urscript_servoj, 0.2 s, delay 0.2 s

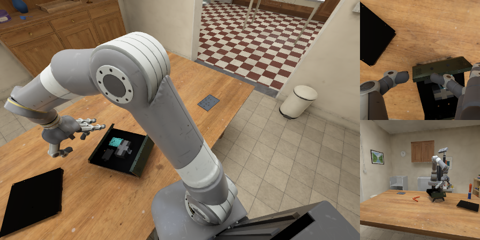R joints -26 26 23 96 -32 64 92, 491 398 200, 10 5 -99, 57 -82 2, 46, tips 0 -36 158, 30 122 159, 0 33 160, -30 122 159. Torso joints 679. Base. Camera 8 125 782, 56 -26 -79, -42 -91 0
servoj([-0.4528, 0.4576, 0.3966, 1.6711, -0.5583, 1.1146, 1.6047])
rq_move(179)
set_thumb([0.000, -0.036, 0.158])
set_index([0.030, 0.122, 0.159])
set_middle([0.000, 0.033, 0.160])
set_ring([-0.030, 0.122, 0.159])
set_torso([0.679])
set_base([0.000, 0.000, 0.0000])

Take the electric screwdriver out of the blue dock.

servoj([-0.4369, 0.4529, 0.3881, 1.6755, -0.5518, 1.1123, 1.6008])
set_index([0.030, 0.126, 0.156])
set_ring([-0.030, 0.126, 0.156])
set_base([0.007, 0.001, 0.2148])
